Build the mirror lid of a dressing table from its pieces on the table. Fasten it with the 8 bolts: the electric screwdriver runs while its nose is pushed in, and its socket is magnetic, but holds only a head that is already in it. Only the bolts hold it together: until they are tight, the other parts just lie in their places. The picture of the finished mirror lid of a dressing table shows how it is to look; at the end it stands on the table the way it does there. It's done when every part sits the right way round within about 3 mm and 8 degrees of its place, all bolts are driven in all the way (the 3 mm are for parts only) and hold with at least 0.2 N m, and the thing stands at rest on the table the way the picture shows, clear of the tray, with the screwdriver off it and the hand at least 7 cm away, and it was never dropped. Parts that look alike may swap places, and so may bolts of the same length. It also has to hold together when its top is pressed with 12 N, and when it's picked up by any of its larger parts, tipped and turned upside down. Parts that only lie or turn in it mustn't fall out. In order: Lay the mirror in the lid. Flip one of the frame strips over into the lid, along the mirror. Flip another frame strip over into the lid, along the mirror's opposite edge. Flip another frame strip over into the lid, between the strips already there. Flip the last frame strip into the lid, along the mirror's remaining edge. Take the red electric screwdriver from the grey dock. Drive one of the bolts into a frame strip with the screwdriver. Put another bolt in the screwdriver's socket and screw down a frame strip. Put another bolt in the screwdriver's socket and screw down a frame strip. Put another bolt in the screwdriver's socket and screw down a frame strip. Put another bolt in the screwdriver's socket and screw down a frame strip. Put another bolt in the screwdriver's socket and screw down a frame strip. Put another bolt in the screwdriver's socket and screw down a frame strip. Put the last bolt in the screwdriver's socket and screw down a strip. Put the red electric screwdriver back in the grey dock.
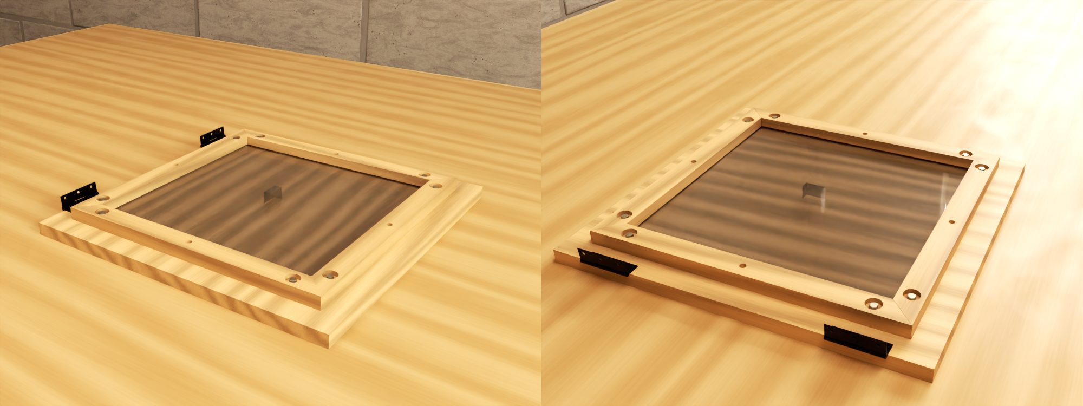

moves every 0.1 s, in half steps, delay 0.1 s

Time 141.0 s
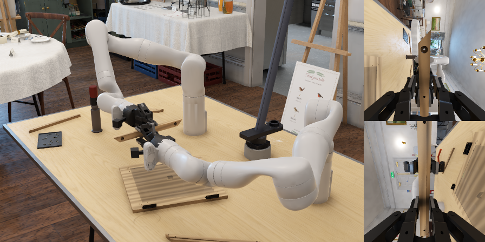C522 R475660630558500419499600500019e412605750 L463661617443498582501400499029e563640497

hold
hold
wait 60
R500500500500500500519
hold
hold
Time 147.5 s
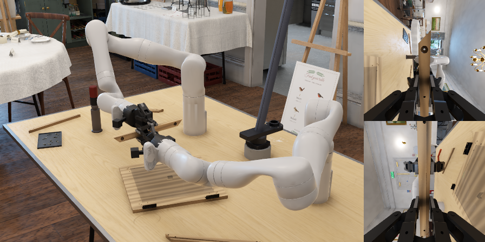C522 R475660630558500419499600500038e412605750 L463661617443498582502400499019e563640497

hold
hold
R491500511
R483500527
R471500548502500501505
R468498565504500500500
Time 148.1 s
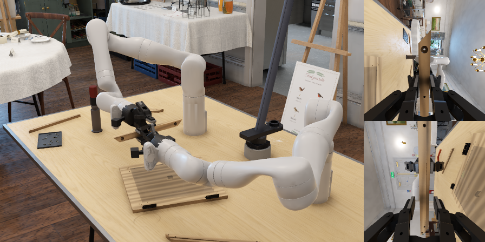C522 R473660633558501418499600500038e413604752 L463661617443498582502400499019e563640497

R470496582515500502500 L509500489498500499500
R480496594524500502497 L516500475497500498500
R485496601529500505500 L496508486483500493500
R487500602534500505500 L470518517467502486500
R490500600534502505500 L451520539455504482500
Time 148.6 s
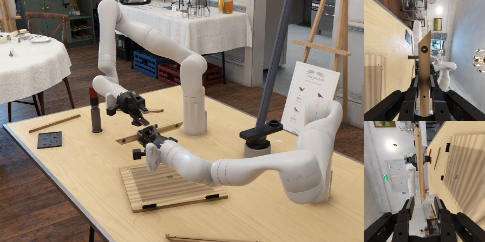C522 R466659656556515419497599516040e428582764 L464662614442504582499400504019e565632496

R488498599532502504500 L441522540452502480500
R485498592529502505500 L444520542455504482500
R483498584529502505500 L456518542457504483500
R483498580528502504500 L463518537459502484500
R481500576525504505500 L475516536462504486500
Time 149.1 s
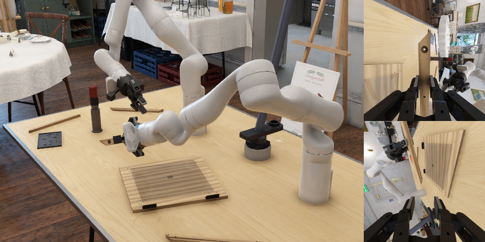C522 R462658683552542426494589546040e454554764 L450669625451548573483413546019e539578535

R481502572525504505500 L485520531465504485500
R483502568523504504500 L492522530465504485500
R483502568522504505500 L502522533465504485500
R482504573522504505500 L510522535463506484500
R486502575525504505500 L517524535464506482500
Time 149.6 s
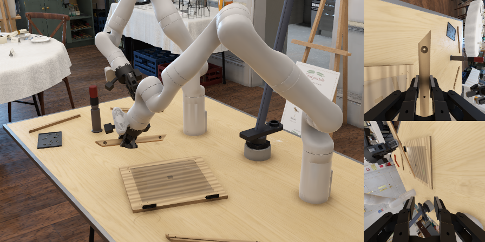C522 R458658701547558433493578563040e465547761 L447674633461573557475432569019e534562568

R487504577525506505500 L528528536463508480500
R489502581524506506500 L539534538462508479500
R490502588526508507500 L547540542460508478500
R494502593530508508500 L557546546456510476500
R497504599532510509500 L563552544455512475500
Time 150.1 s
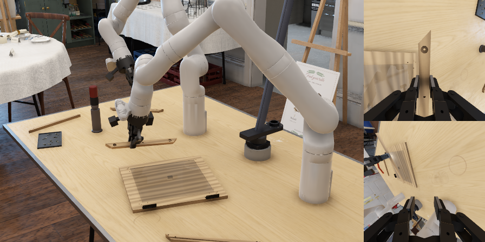C522 R455659722539574445494562578040e476541758 L455681643479593531471463589019e534559605

R500506603531510510500 L560556540457510474500
R503510605530512512500 L546556528466508479500
R502518604530512512500 L526554515482506488500
R498528602528512511500 L510542503494502494500
R493540599528512511500
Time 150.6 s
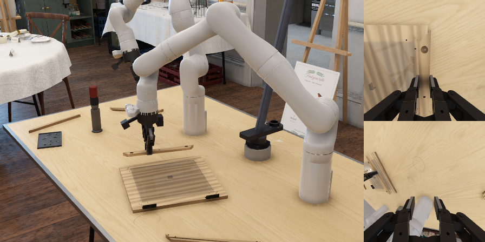C522 R455662750526590464499538593040e487537753 L467694651498600502475498597019e532569631

R490550595526512510500 L502506501
R490558588525510512500
R491564582524510514500
R491566582523512513500
R490566579521512512500e479518538
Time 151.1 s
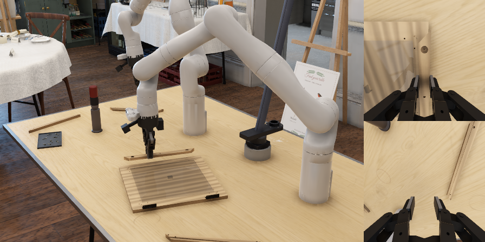C522 R453675775513598483507516598040e485538758 L468696651498600501475498597019e531571631

R489562577521510512500
R491554561519508511500
R494538544514506508500
R494522527509504505500
R498510512505502503500
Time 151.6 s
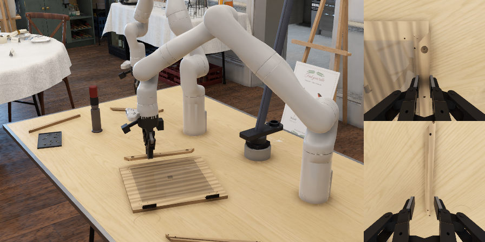C522 R451690793504600498515502599040e478543767 L468696651499600501475498597019e531571631

hold
hold
hold
hold
hold
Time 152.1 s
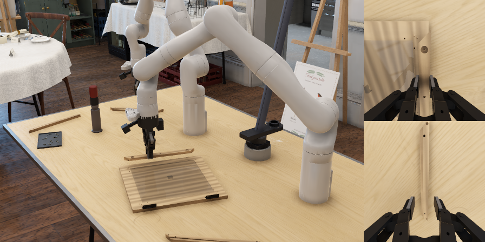C522 R450692794503600500516500599040e478544768 L468696651499600501475498597019e531571631

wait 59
L502504492
L505512482
L505516478
L504516481
L502514488
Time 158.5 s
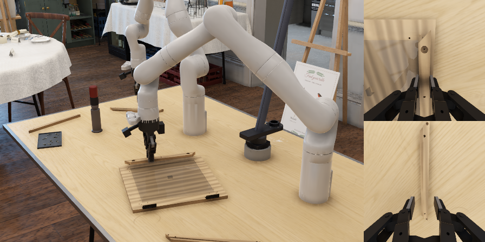C522 R450692794503600500516500599040e478544767 L469699648499600501475498597019e530571630

L502514492
L502510497
L501506498
L501502498
L502502497
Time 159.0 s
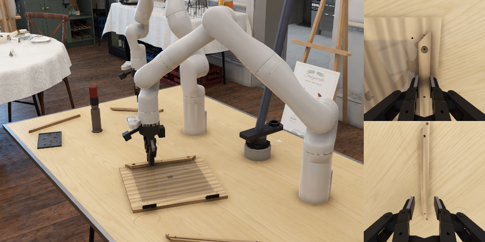C522 R450692794503600500516500599040e478544767 L469701646499600502475498597019e529571629

L503504495
L501504498
L498504499
L498504499
L498506499
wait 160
L500506500500500500517
hold
hold
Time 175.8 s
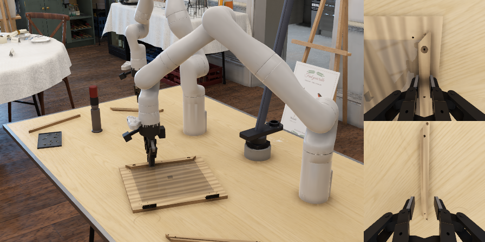C522 R450692794503600500516500599040e478544767 L469702646499600502475498597019e529571629

hold
hold
hold
R500500500500500500494
R498512499 L499494502
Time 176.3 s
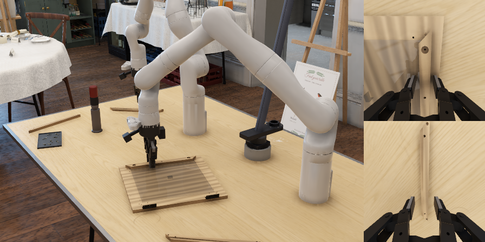C522 R450692794503600500516500599040e478544767 L469702646499600502475498597037e529572629

R497528501 L500480500
R497540501500498500505 L499460502
R499542502 L500446500
R500538500 L502452501
R502530501 L502464501
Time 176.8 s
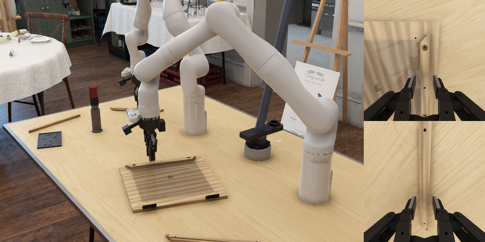C522 R450700794503600500515500599034e473548772 L469694646498600502475498597036e532568628

R501518503 L502480501
R502508501
hold
hold
R498500499499500502466 L500500500
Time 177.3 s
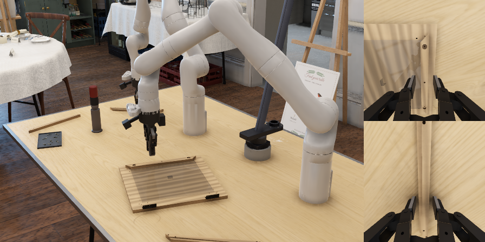C522 R450704795502600500515500599034e470551776 L470690646499600502475498597036e534566627

hold
hold
hold
hold
hold
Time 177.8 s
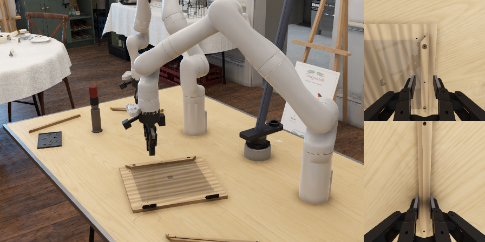C522 R450704795502600499515500599019e471551776 L470690646499600502475498597036e534566627

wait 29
R500498500 L500498500500500500509
R502482501 L498486499
R503464499 L497470496503500502500
R500444491499500497500 L500464484515496511500e530460471
R501434478496498495500 L501472469527492517500
R503438463492494493500 L501478462532492520500
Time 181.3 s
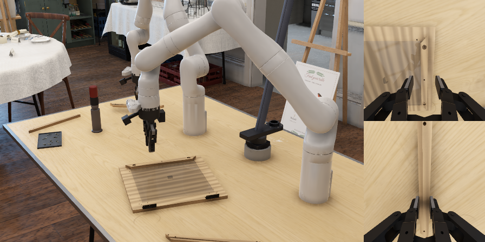C522 R450697794502600499515500599019e475546771 L469685645496600506474493596045e537561624

R508456445486492492500 L503478463534492521500
R508470436483492490500 L505480466533492518500
R508476436483492490500 L502482464531492518500
R508480440484492491500 L500482470528494516500
R509484443486492492500 L502484471526494515500
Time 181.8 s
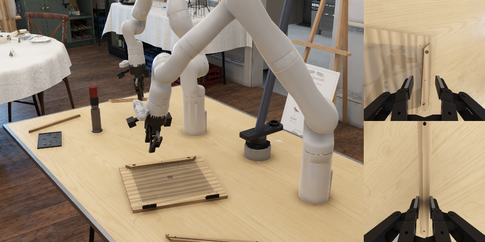C522 R452685780510599488509511599019e481541762 L470680636477592533472461588045e544550599

R511484444486494492500 L504484472527494513500
R510486446486494492500 L502484471527496513500
R507486447486494492500 L501486473527496513500
R507488447486492492500 L499488472525496512500
R508486449487492495500 L500486470525496512500e512540372
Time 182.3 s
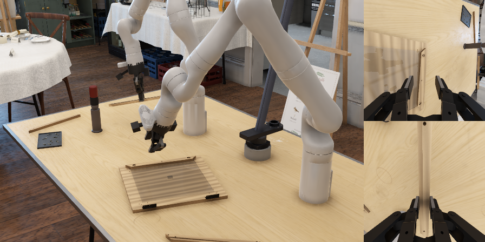C522 R454680763519595476503523597019e480540759 L470675628463577553474437573045e547553564

R510484446485494494500 L502484471529496514500
R511480440483494493500 L503484470532496513500e523574348
R512480438483494493500 L503484470532496513500
R510476428482492492500 L505482466537496516500
R512472413477490492500 L506478456545494518500e559664320
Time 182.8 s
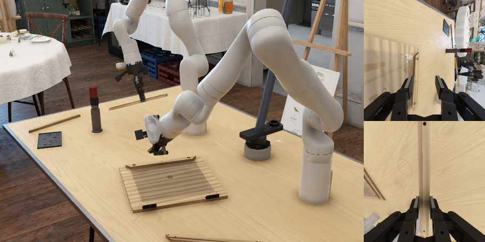C522 R457675750525591466499535594019e480540758 L470671621454559567480420556045e552566535

R514470400474488490500e487506507 L503472445550494521500
R516472397471488491500 L504468447554496523500
R516474397469490490500 L503470449552498522500
R517476395469490490500 L503474454548500520500
R515478394468490491500 L496484475538500514500
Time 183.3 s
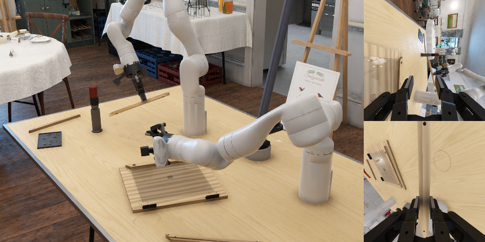C522 R461668724537578450494556583019e476541758 L471663608444517581495402517045e569607499

R516480392468492491500 L486496504521500507500
R516482392468494491500 L485498519
R515486394467492493500
R515488394467494493500
R516490392467494493500
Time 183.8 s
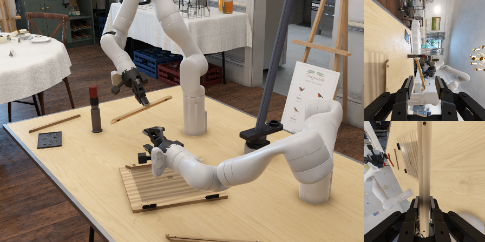C522 R465663695548558434492577563019e463548761 L469661607443499582502400499045e569623495

R516494390469496494500e419564519
R515496391468496496500
R515496394466498495500
R516498397466498495500
R514498396466498495500
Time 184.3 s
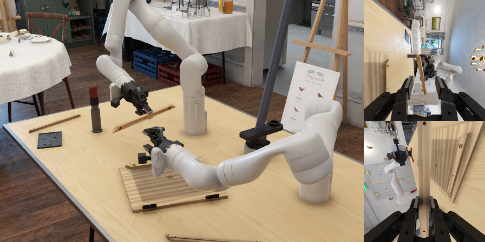C522 R469661666555534424494593537019e440566763 L469661607443499582502400499045e569623495

R513496395468500496500
R513496398469500494500
R513496402471500495500
R512498420477502496500
R510500446483502497500
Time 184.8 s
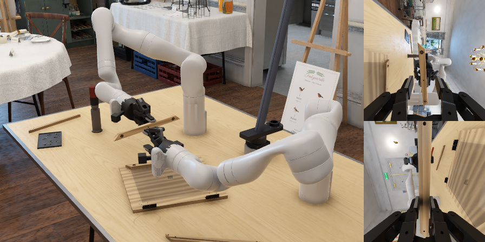C522 R473660638559508420498600508019e417597756 L469661607443499582502400499045e569623495

R503502470489504499500
R500502488
hold
hold
hold
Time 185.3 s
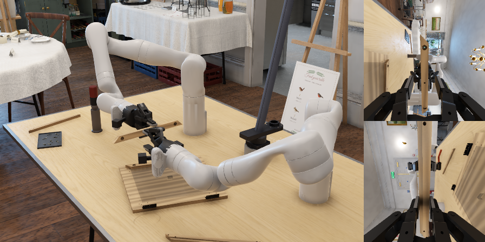C522 R475660630558500418500600500019e412608752 L469661607443499582502400499045e569623495

hold
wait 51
L497500505500500500491
L489500519502500501500
L481500530
L477502533
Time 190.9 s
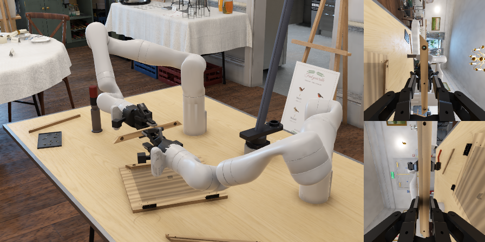C522 R475660630558500418499600500019e412608753 L468661610443498582502400498036e565626496

L477502529
L483500530
L487498520
L493498512
hold
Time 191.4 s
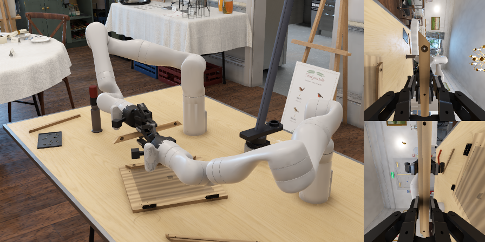C522 R475660630558500418499600500019e412608753 L463661617443498582502400498036e560630498

hold
hold
L501500498500500500464
hold
hold
hold
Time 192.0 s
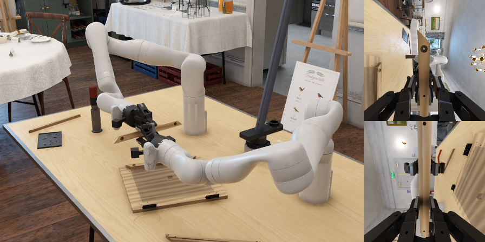C522 R475660630558500418499600500019e412608753 L463661617443498582502400498036e560631498

hold
hold
hold
hold
hold
hold
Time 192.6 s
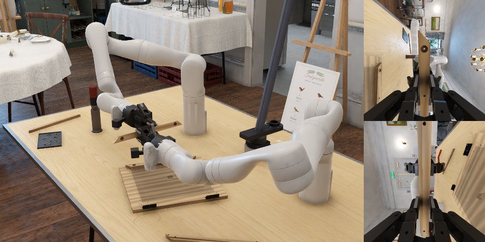C522 R475660630558500418499600500019e412608753 L463661617443498582502400498019e560630498

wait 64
R500500500500500500519
hold
hold
hold
hold
hold
R496500507
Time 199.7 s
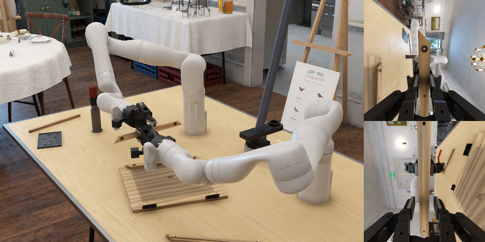C522 R475660630558500418499600500038e412608753 L463661617443498582502400498019e560630498

R486500522
R470502538502500501500
R454504550503498502505
R438506550506498506500 L505500491
R419510539512500511500 L514500478
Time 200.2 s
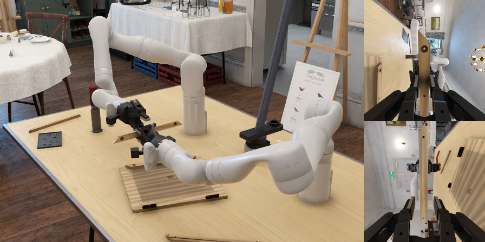C522 R467660639558502418498600502044e415603758 L463661617443497582502400498019e560630498

R406512530516500513497 L521506466491500495500
R399514526517498514500 L523518463472502489500
R397514525518498517500 L523528463457502483500
R398512523520498518500 L523534463452502480500
R395512524521498516500 L524534470450504479500
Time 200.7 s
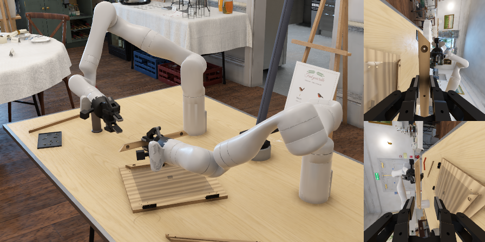C522 R438664648556525421483597518040e423585755 L470667606445526580491404525019e565599503

R393514523519498515500 L524534470448506478500
R392516522518498517500 L524534470446506477500
R393516523518498517500 L521534466446506477500
R397512525518498517500 L522534469449508476500
R400512527520498518500 L522532469450510475500
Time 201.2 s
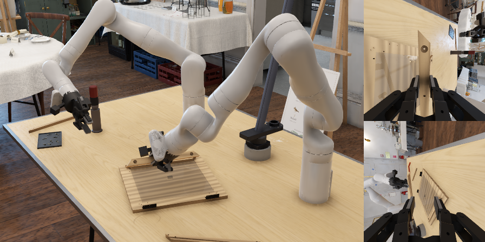C522 R413667655552544427470590533040e422583749 L476676598457565562477425563019e561565529

R406512530521498516500 L522530469452510475500
R411514537521498516500 L522528469452510475500
R416518547520498518500 L521530470452510475500
R419520555520498518500 L522530469453510474500
R423522565522498519500 L522532469453510474500
